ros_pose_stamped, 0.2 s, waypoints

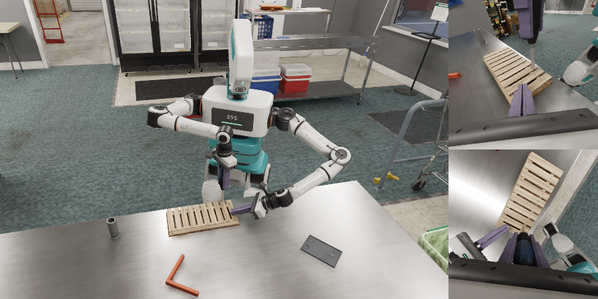R 355 25 162, 0 0 -100, -64 -77 0, 30. L 393 90 42, 0 -82 -57, -100 0 0, 2. Base. Camera 1360 302 1035, -80 -22 -55, -28 96 3
right_pose: {position: {x: 0.3545, y: 0.0249, z: 0.1616}, orientation: {x: -0.940, y: 0.342, z: -0.001, w: 0.002}}
right_gripper: {position: 0.0303}
left_pose: {position: {x: 0.3934, y: 0.0903, z: 0.0415}, orientation: {x: 0.624, y: -0.628, z: 0.330, w: 0.328}}
left_gripper: {position: 0.0015}
base: {forward: 0.0000, left: 0.0000, turn_left: 0.000}

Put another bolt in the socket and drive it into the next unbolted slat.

right_pose: {position: {x: 0.3773, y: 0.0175, z: 0.1831}, orientation: {x: -0.940, y: 0.342, z: -0.001, w: 0.001}}
right_gripper: {position: 0.0000}
left_pose: {position: {x: 0.3932, y: 0.0946, z: 0.0491}, orientation: {x: 0.626, y: -0.628, z: 0.328, w: 0.326}}
left_gripper: {position: 0.0001}
base: {forward: 0.0000, left: 0.0001, turn_left: 0.000}
